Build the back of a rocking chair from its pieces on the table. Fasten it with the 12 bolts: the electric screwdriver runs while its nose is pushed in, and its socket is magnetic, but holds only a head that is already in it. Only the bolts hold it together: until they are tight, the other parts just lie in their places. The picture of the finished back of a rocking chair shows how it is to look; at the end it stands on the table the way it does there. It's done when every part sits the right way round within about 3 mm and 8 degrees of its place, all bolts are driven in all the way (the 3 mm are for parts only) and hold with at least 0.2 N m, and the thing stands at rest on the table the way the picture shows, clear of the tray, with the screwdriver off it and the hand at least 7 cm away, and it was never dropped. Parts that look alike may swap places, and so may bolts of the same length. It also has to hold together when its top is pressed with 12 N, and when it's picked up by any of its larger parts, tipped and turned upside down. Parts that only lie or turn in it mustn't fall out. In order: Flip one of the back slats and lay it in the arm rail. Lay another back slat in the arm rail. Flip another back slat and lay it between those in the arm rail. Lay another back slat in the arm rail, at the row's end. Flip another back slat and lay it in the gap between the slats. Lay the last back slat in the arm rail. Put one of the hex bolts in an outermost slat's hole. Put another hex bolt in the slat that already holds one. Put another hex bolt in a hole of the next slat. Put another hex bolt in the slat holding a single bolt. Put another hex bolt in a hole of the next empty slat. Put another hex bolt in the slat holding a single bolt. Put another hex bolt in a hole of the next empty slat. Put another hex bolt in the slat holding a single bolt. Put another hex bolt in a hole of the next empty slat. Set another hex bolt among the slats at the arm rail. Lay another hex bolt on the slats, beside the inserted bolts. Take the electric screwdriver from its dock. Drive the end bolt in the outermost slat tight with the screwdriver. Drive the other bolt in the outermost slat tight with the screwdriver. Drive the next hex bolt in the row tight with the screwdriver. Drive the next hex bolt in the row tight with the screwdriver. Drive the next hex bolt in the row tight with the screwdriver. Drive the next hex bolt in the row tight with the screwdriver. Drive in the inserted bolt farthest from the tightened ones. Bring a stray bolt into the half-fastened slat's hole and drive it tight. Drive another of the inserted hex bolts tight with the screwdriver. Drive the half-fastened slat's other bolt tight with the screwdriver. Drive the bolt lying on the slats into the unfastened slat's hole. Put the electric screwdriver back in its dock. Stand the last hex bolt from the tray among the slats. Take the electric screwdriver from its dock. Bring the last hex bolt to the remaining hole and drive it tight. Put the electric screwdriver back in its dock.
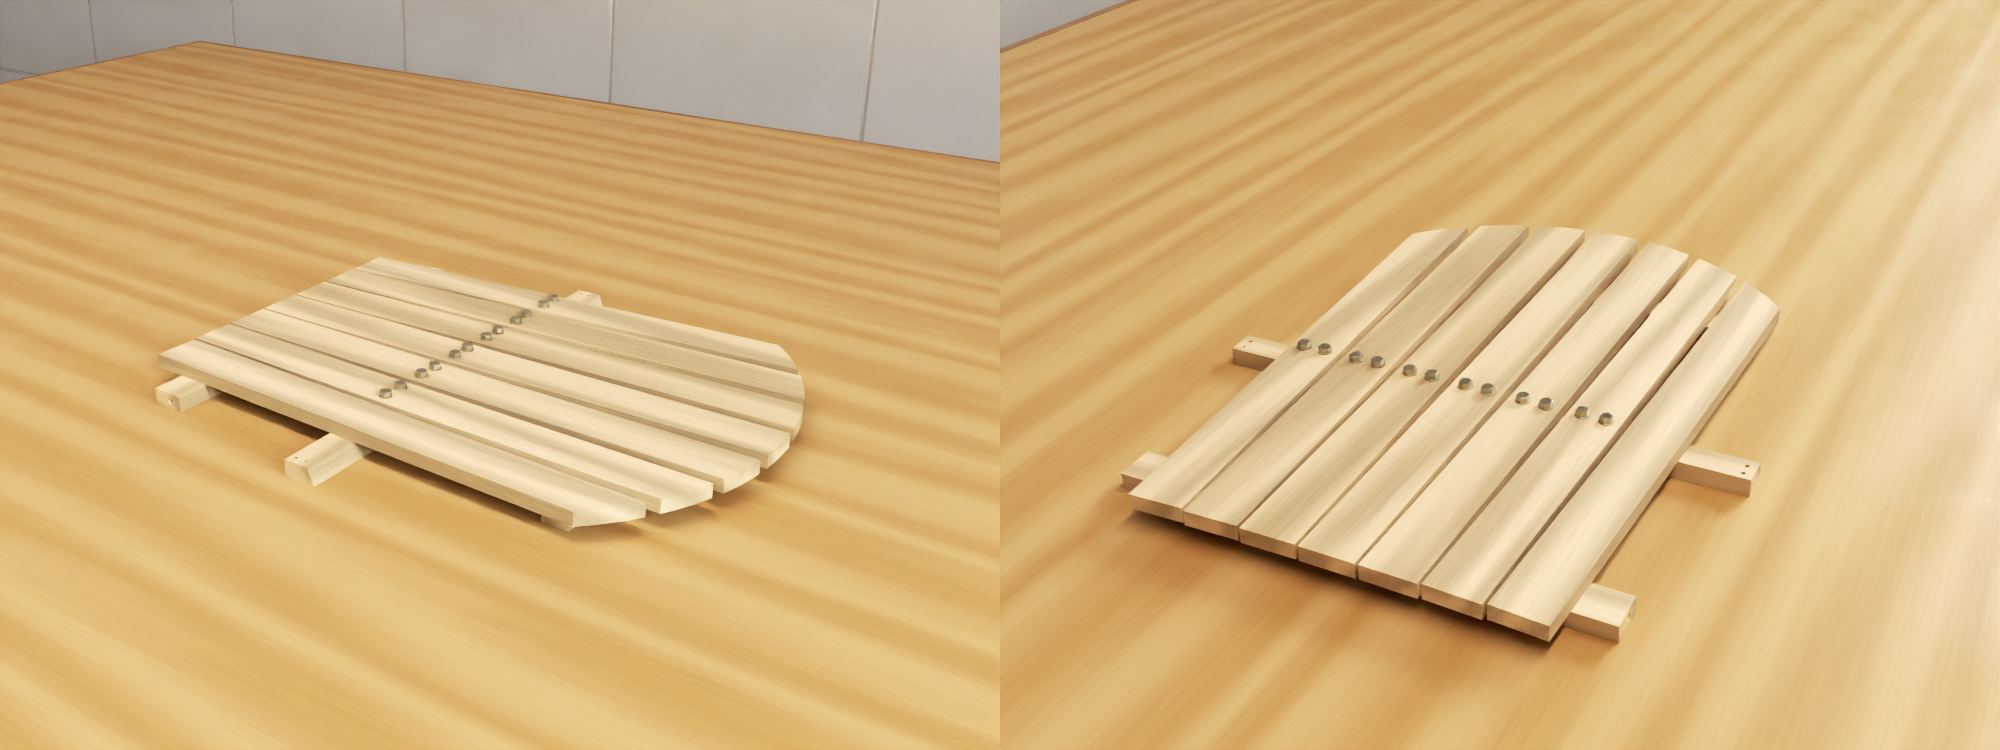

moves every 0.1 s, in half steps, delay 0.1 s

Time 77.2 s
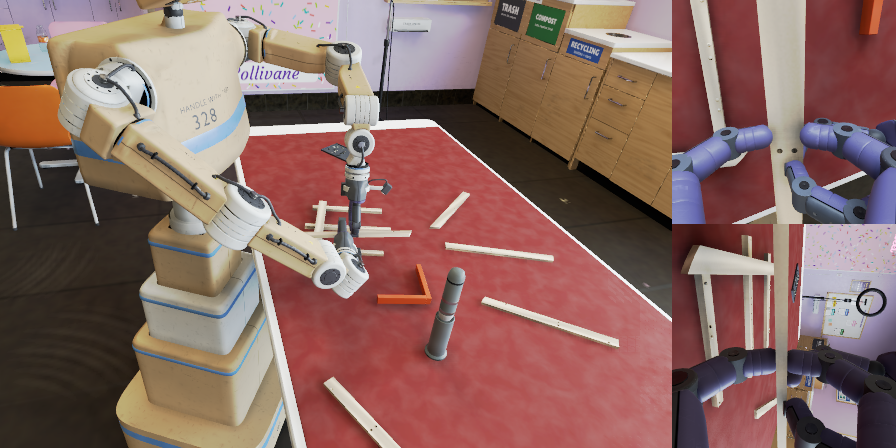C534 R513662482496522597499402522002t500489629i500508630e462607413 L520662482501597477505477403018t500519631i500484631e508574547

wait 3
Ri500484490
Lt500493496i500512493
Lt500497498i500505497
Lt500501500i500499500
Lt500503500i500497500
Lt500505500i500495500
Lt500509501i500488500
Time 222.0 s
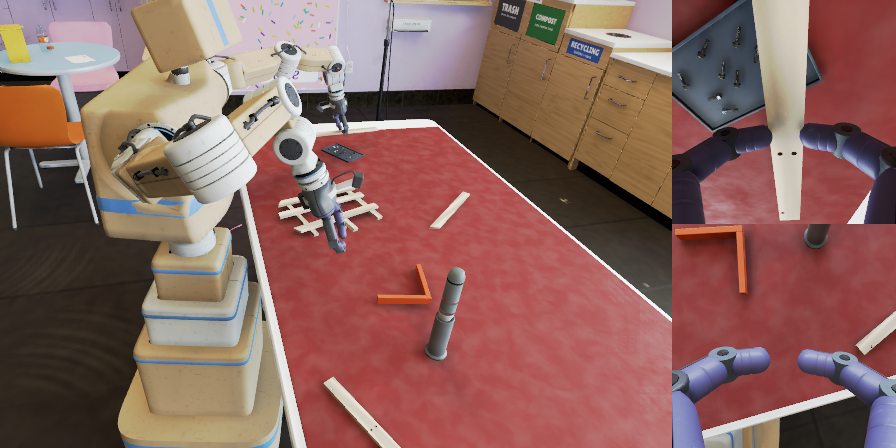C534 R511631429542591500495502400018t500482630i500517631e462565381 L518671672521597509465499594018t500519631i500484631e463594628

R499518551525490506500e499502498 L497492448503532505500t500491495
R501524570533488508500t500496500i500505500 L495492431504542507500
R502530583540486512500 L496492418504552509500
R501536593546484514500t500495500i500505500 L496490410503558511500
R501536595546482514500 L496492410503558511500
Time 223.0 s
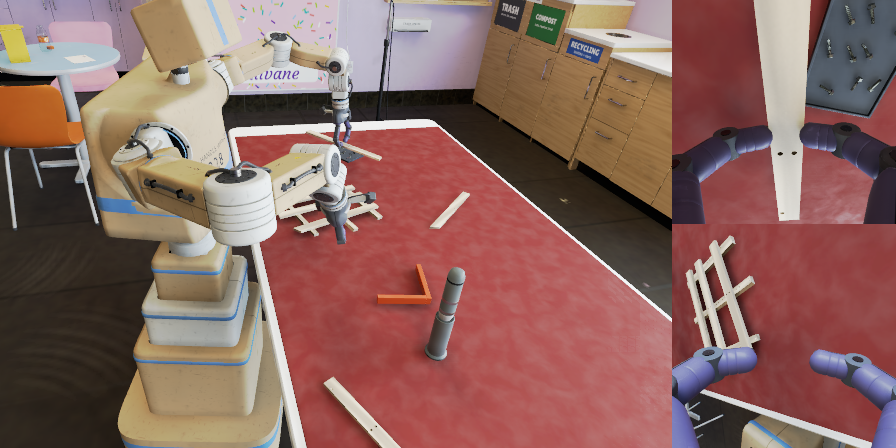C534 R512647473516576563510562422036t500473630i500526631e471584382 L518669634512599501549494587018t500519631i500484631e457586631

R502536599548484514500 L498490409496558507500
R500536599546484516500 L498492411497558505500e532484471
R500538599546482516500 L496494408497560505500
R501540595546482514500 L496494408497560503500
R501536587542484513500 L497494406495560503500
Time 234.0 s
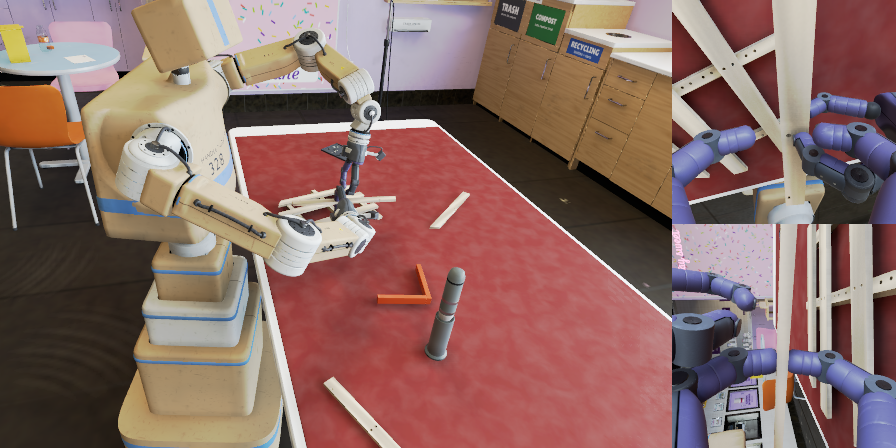C534 R510665525480519596502598481002t500489629i500508630e485626419 L516658530484596477520480404038t500528630i500473631e486574580

R498456501494506533500 L442498558504498484500
R500440502490508547500 L435508562506498483500e467490582
R506420501488514563500t500508495i500485490 L427512560506500483500
R498416501485514575500 L441510553506498485500
R496412499483516584500 L455506538505498489500
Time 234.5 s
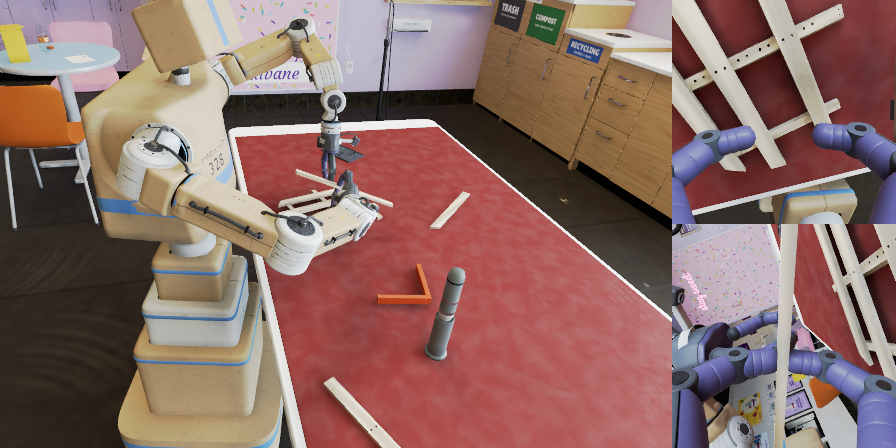C534 R510650526481518596460588475002t500490629i500508630e486622415 L501659545500598480520481404038t500527630i500473631e478570602

R497420497482516586500 L472504522503500495500
R497430495484516589500 L485500509
R497444497483516591500
R497464497481516590500e502494507
R496480499481516590500
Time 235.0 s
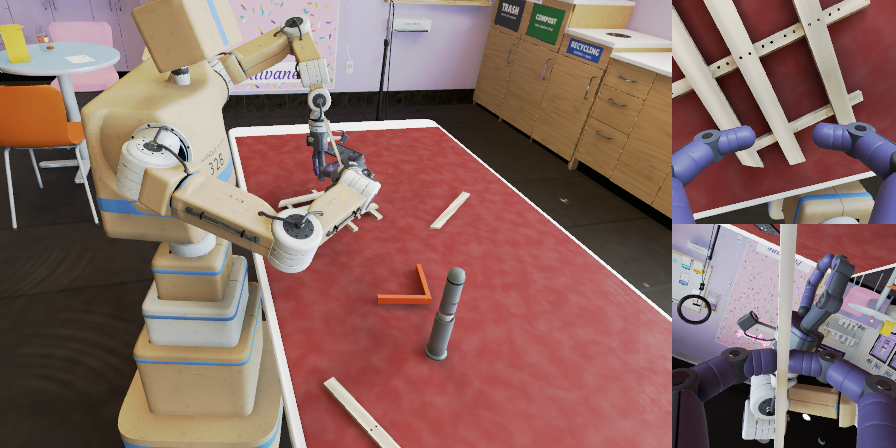C534 R510632526481519596406526476002t500490629i500508630e486619413 L496660550504598482519482404038t500527630i500473631e474570609

R498498500483516591500
R498518500483516593500
R499536498481516590500
R497554497481516590500
R497572497481518592500
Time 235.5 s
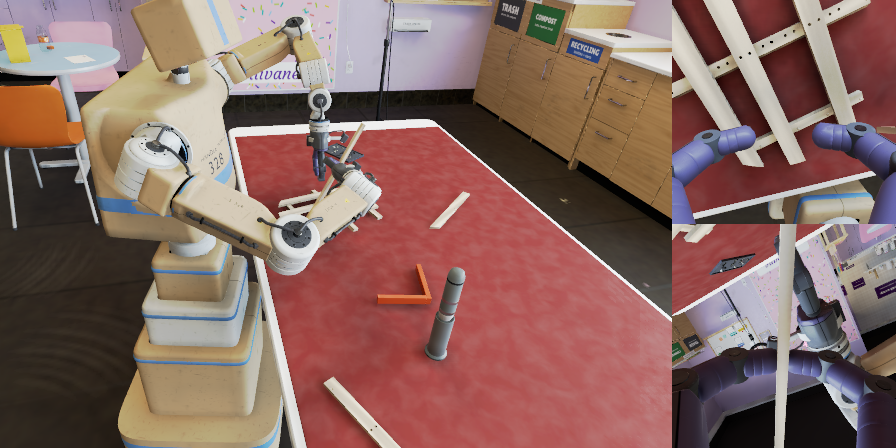C534 R510637525480518596418444493002t500490629i500508630e485624416 L496660550504598482519482404038t500527630i500473631e474570609

R498582500482518588500
R498580500484516579500
R496574499485512566500 L498496493
R496562499489510553500 L503492472
R496548499492508541500 L509488447
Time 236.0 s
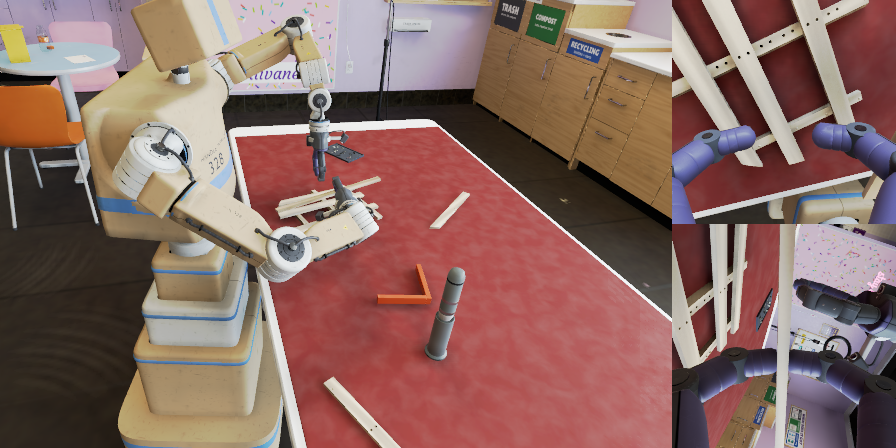C534 R510658525480518596476404513002t500490629i500508630e481634422 L497660549504598482519482404038t500527630i500473631e475570608

R499532498493506529500 L510484428
R499520498496504517500 L510484420
R498508500498502508500 L511484424
L511486433
R498496500498500500500 L508488451e510492451
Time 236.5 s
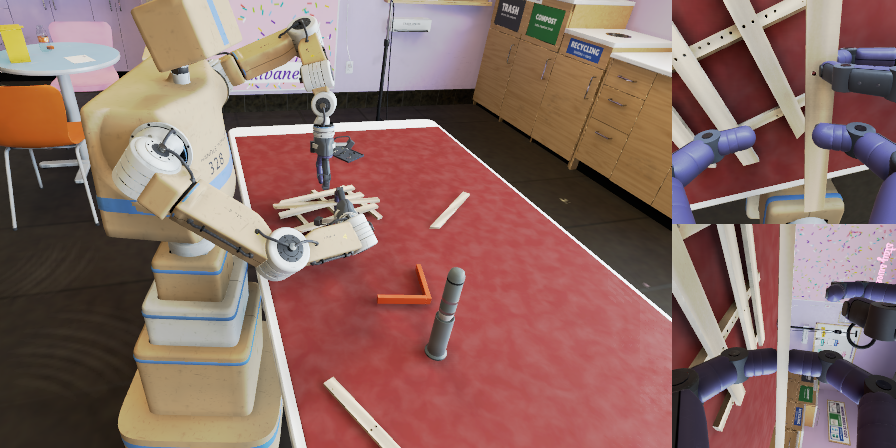C534 R511665526480518596496402517002t500490629i500508630e480637425 L500657530503598483519482403038t500527630i500473631e481568593

L506492468
L502494486
Ri500485489
hold
L498498500
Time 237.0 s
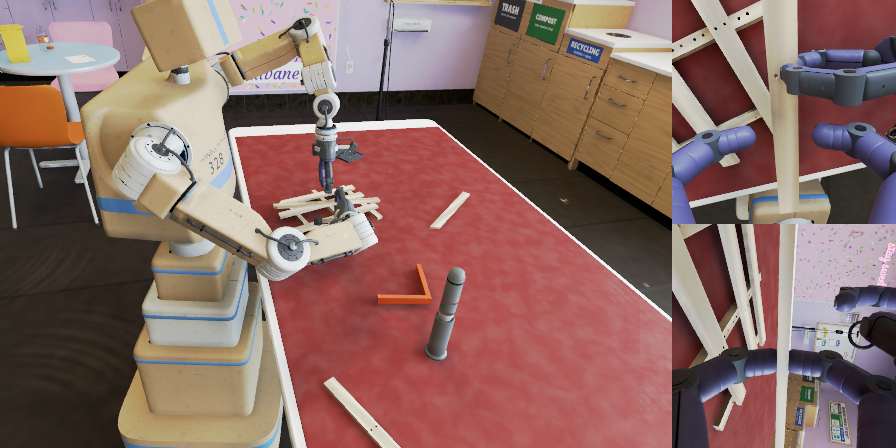C534 R511665525480518596496402518002t500490629i500508630e480637425 L501656524503598482519482404038t500527630i500473631e483567585

hold
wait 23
L498502500
L499516496500498498500
L498528493
L497528495
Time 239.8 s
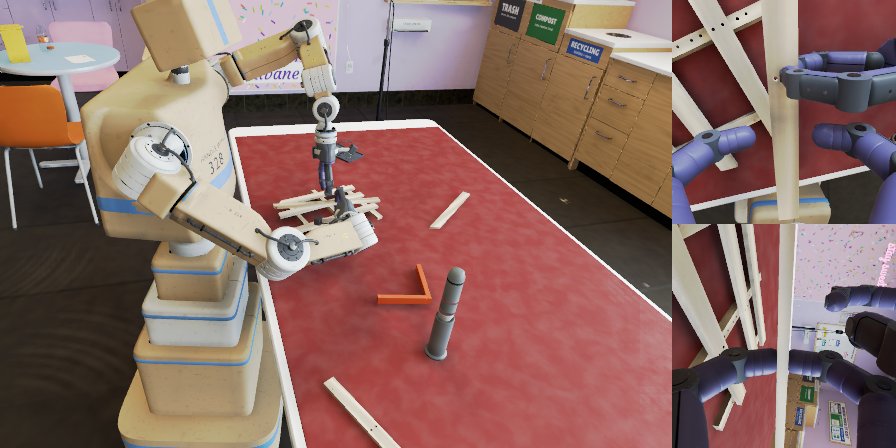C534 R511665525480518596496402518002t500490629i500508630e480637425 L502658524504598483520482404038t500527630i500473631e483568585

L499524498
L500522498500500498500
L499518498
L499508498
hold
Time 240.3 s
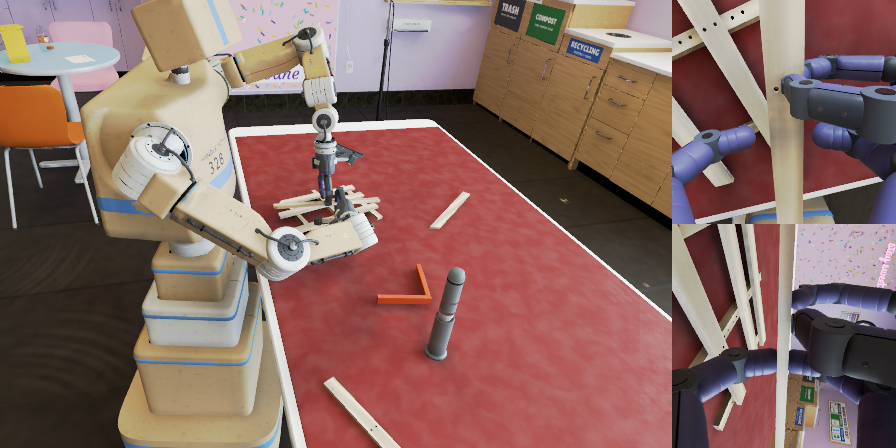C534 R511665525480518596496402518002t500490629i500508630e480637425 L502665523505598483520482404038t500527630i500473631e485572583

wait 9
Rt500508496
hold
hold
Rt500508495
hold
hold
hold
hold
hold
hold
L498498500
L499500498
L499502498
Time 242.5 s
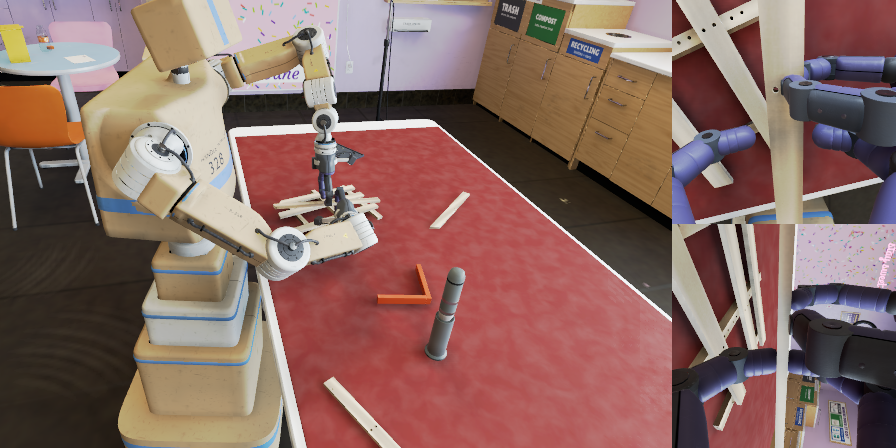C534 R511665525480518596496402518002t500489630i500508630e480637425 L502665523505598483520482404038t500527630i500473631e486573583

L499502498
hold
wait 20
Lt500494500i500505499
hold
Li500505500
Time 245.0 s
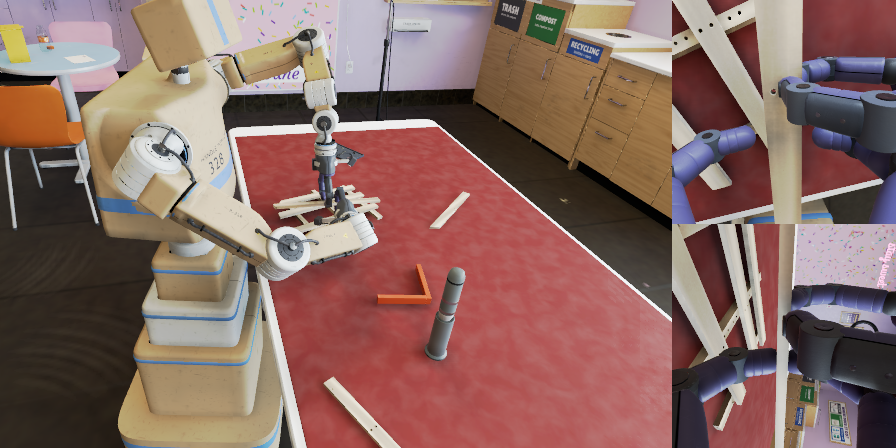C534 R511665525480518596496402518002t500489630i500508630e480637425 L502665523505598483520482404037t500526630i500473631e486573582

Li500505500
Lt500499500i500505500
Lt500503500i500505500
Lt500504500i500505500
Li500505500
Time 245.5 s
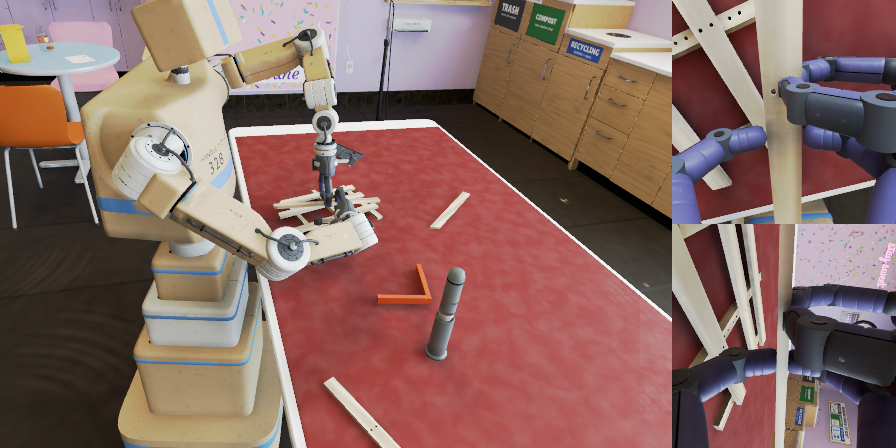C534 R511665525480518596496402518002t500489630i500508630e480637425 L502665523505598483520482404024t500522630i500481630e486573582

Lt500499500i500501500
Lt500496499i500503498
Lt500495499i500504498
Lt500495499i500505498
Lt500496499i500505498
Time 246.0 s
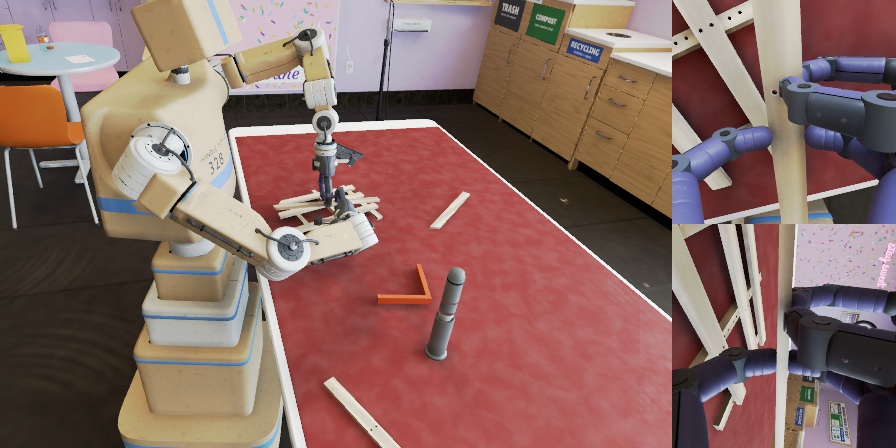C534 R511665525480518596496402518002t500489630i500508630e480637425 L502665523505598483520482404020t500521629i500485630e486573582

Lt500496499i500506498
Lt500495498i500508496
Li500509496
Lt500494497i500510495
Li500511495
Lt500493497i500512494
Lt500492497
Li500513493
Rt500507496i500488492
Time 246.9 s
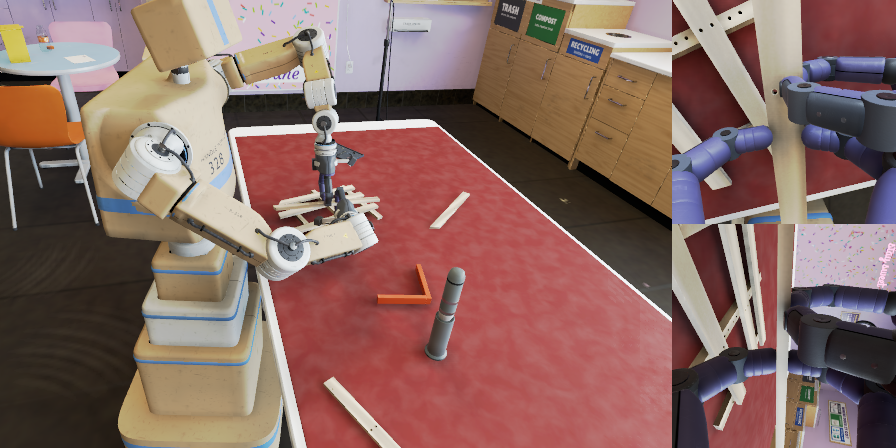C534 R511665525480518596496402518002t500489630i500508630e480637425 L502665523505598483520482404019t500520630i500484630e486573582

Rt500503498i500495497 Lt500492496i500514493
Rt500499500i500501500
Rt500497500i500503500
Rt500495500i500505500
Rt500492501i500509500
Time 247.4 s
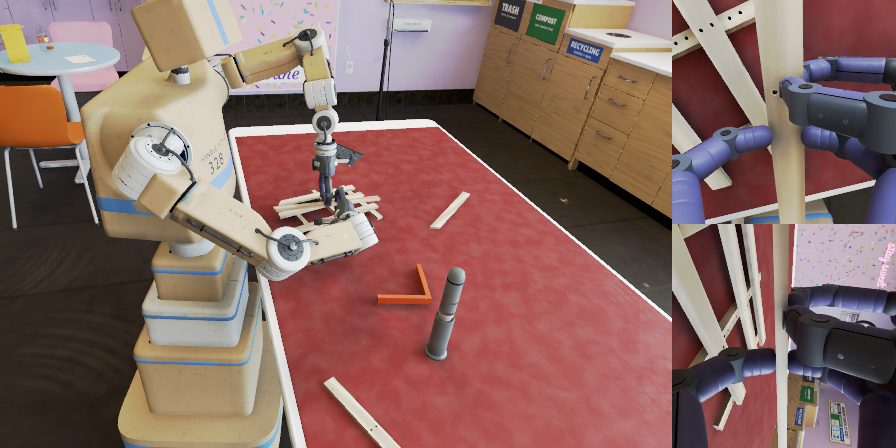C534 R511665525480518596496402518005t500488630i500509630e480637425 L502665523505598483520482404019t500520630i500484631e486573582

Rt500494500
Rt500498500i500505501
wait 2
Rt500501500
hold
R497496497
R502494478
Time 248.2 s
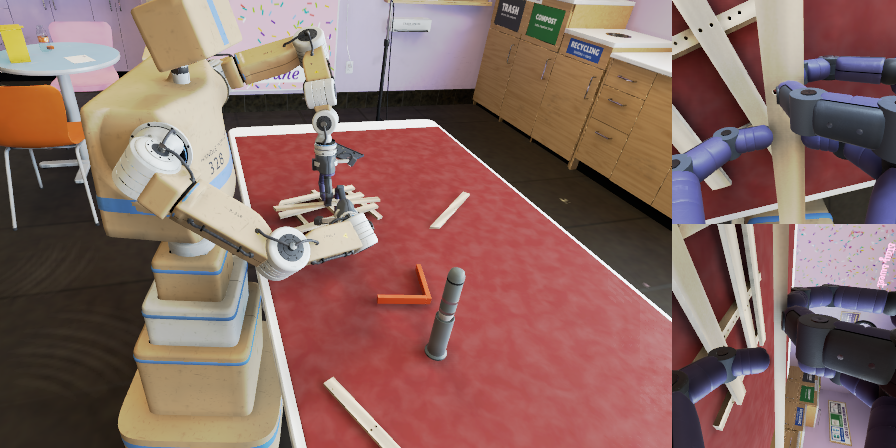C534 R511665525480518596496402518019t500482630i500517631e480637425 L502666523505598483520482404019t500520630i500485631e486573582

R505490456
R506486444
R507484446
R504488466
R499494487
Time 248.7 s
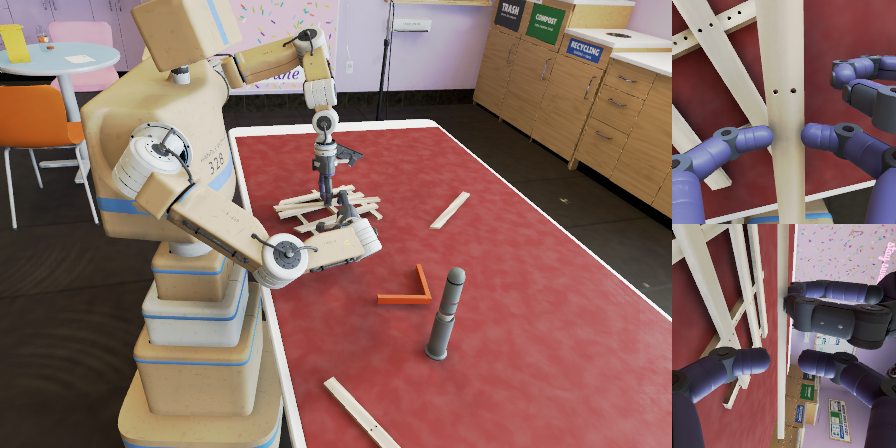C534 R513663515480519596496402518019t500482630i500517631e479636418 L502665522505598483520482404019t500520630i500485631e486573582

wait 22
Li500514492
hold
hold
hold
hold
hold
hold
hold
hold
Lt500492496
hold
hold
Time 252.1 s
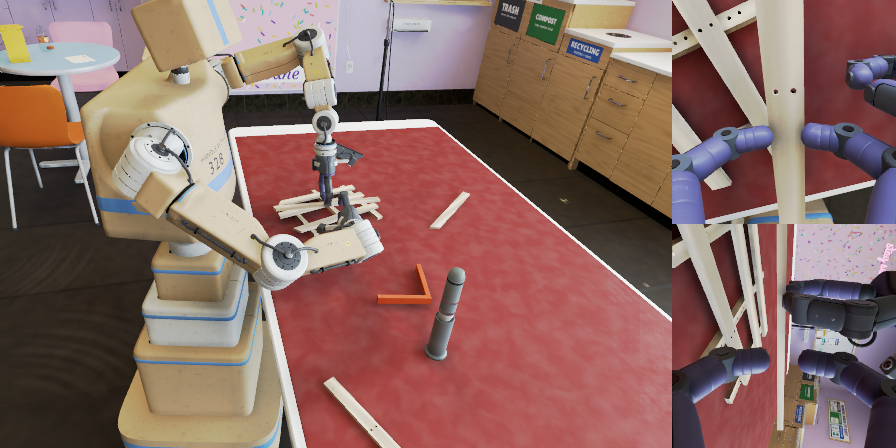C534 R513663513480518596496402518019t500482630i500517631e479635417 L502665522505598483520482404019t500520630i500485631e486573582

hold
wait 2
R497496495500502500500 L497498503500498500500
R498490485494504499500 L498500510501496502500i500513492
R497484470486506497500 L501506519505490503500
R496476450477510494500 L506512534509482504500
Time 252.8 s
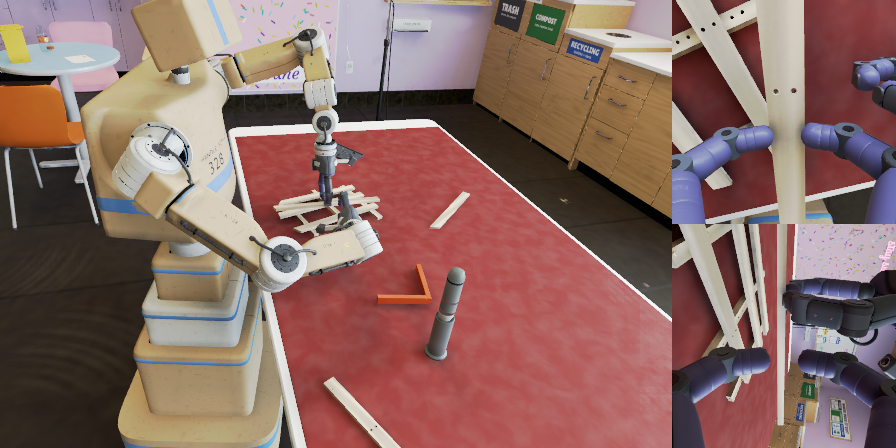C534 R513662512482520596496402520019t500482630i500517631e479636415 L502666523504599483521483404019t500520630i500485631e486573583

R494470433469514490500 L509518546511476507500
R492462419464516489500 L510520556513472507500
R492458411460518488500 L510524556515472508500
R493456407458520487500 L508530551515474508500
R495454406456520487500e501422440 L506536541511478505500
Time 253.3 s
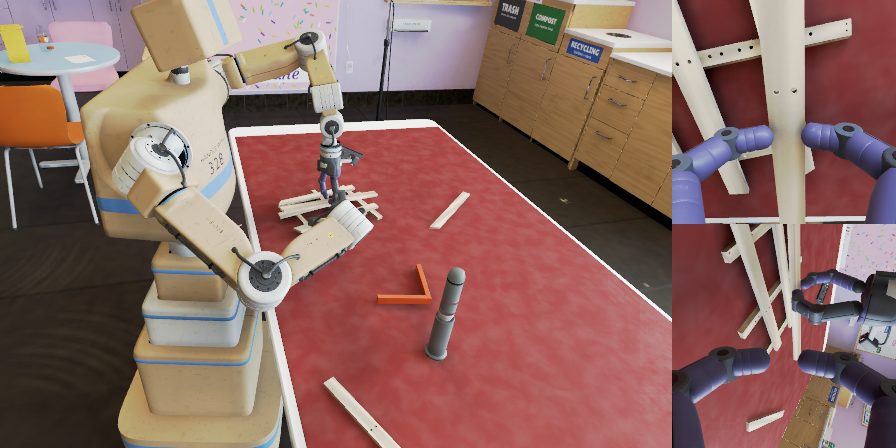C534 R512655494497548588493412547019t500482630i500517631e474630396 L505671536501600494542494409019t500520630i500485631e486576585

R495454406455518489500e504400445 L505538530508484502500
R493456407455518489500e500386452 L502534517504490501500
R493454405455520489500e493382461 L500524506
R494454403455520489500e490384473 L500516502
R495454404455520489500e487386486
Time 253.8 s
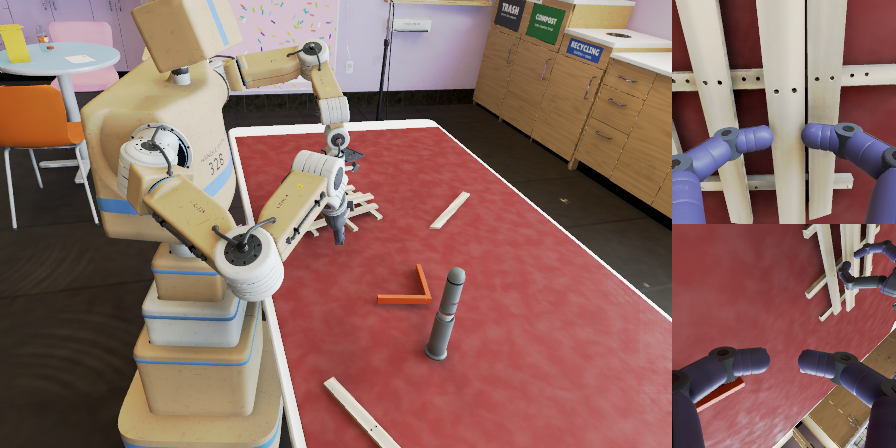C534 R512645468519577561496438579019t500482630i500517631e472605381 L506681542498600500554501416018t500520630i500485631e488582584

R495454406453520488500e486390497 L498500501
R496456408453520490500e486396507 Li500513493
R496462410455520491500e481402512
R495460420459518490500
R495466431465516491500
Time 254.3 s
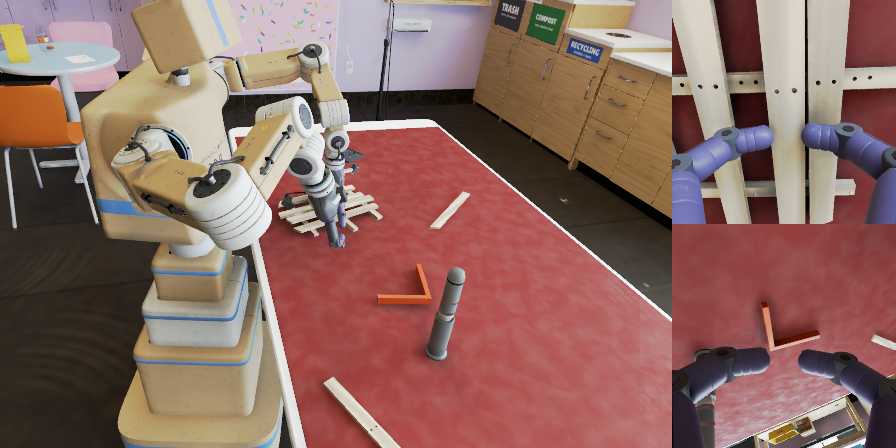C534 R512635442537590523507473596019t500482630i500517631e466578379 L507682542498600500554501416018t500520630i500485631e488583584

R496478450474512496500
R499484471484508498500
R499492487490504499500
hold
R498496501
